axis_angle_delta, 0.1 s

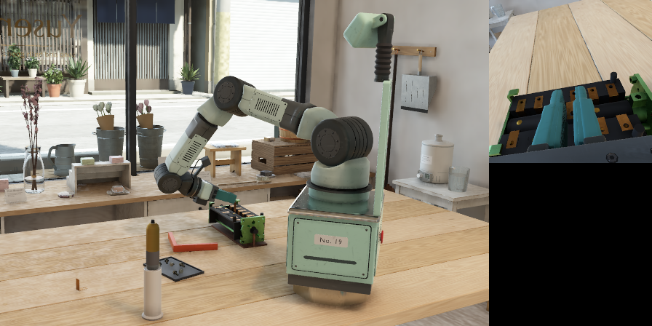R 368 -335 127, -70 -62 -35, -66 75 0, 13. Camera -154 1513 623, 25 -95 -20, -97 -26 3

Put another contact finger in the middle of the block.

position: 0.4 0.3 -0.6; rotation: -0.35 -0.71 0.61 0.1; gripper: 1.1
